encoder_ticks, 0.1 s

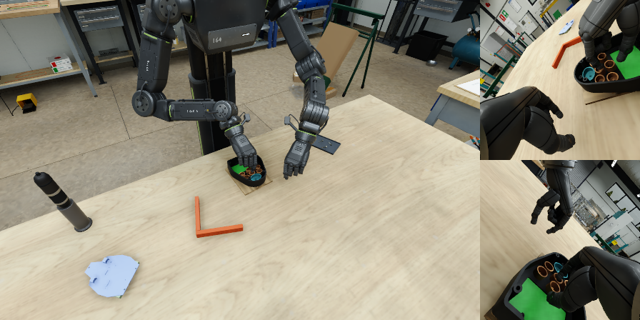R joints 6 29 -39 114 -6 -65 45, 464 -128 38, 17 -1 -99, 98 9 17, 12, tips 12 22 105, 12 57 105, 6 37 56, -9 35 51, -18 34 46. L joints 43 11 -53 69 52 -56 -22, 558 -30 44, 0 0 -100, -49 87 0, 18, tips 13 -18 104, 12 -61 105, 5 -37 62, -8 -34 56, -18 -33 50. Torso joints 750. Base. Camera 944 -423 617, -63 34 -70, 49 87 -1
2120,2379,1602,3348,1980,1309,2556,12,12,22,105,12,57,105,6,37,56,-9,35,51,-18,34,46,2535,2170,1441,2837,2639,1408,1797,18,13,-18,104,12,-61,105,5,-37,62,-8,-34,56,-18,-33,50,750,0,0,2048

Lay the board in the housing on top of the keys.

2094,2377,1604,3343,1910,1367,2585,11,12,23,105,12,56,105,6,37,58,-9,33,54,-18,33,49,2535,2170,1441,2838,2638,1408,1797,18,13,-18,105,12,-61,105,5,-36,62,-8,-34,56,-18,-33,50,750,0,0,2048
